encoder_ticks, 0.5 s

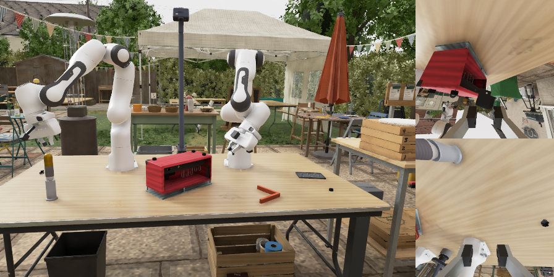R joints -92 -9 41 143 15 60 -33, 328 -660 976, -6 27 -96, -49 -85 -21, 32. L joints 19 -18 -6 165 77 36 60, 410 230 954, 20 -65 -73, 92 38 -9, 21. Camera 1767 -81 1281, -97 14 -19, 13 99 2
1002,1940,2513,3677,2217,2729,1673,32,2259,1842,1976,3925,2922,2454,2731,21

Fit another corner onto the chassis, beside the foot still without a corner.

930,1877,2421,3761,2186,2626,1464,32,2368,1828,2036,3940,3146,2438,2875,20
